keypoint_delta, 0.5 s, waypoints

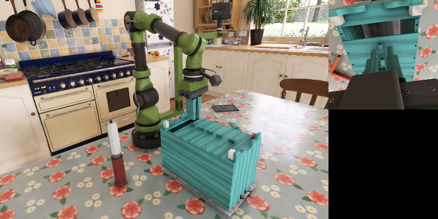R 86 274 599, 1 100 0, 69 0 73, 16. Camera 500, -2 39 92, 100 5 0

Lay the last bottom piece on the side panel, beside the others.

R539478542524500481492500521
